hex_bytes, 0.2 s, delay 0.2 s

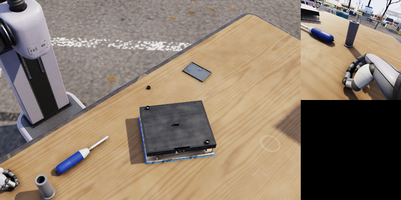R -463 1026 494, 37 85 38, 68 3 -74, 6, tips 15 25 90, 15 51 92, 5 36 58, -9 35 51. Base. Camera 1788, 1 77 64, 100 -1 0

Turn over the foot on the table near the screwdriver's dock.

7F8803814800800800F52800800800800800800800800800800800800800800800
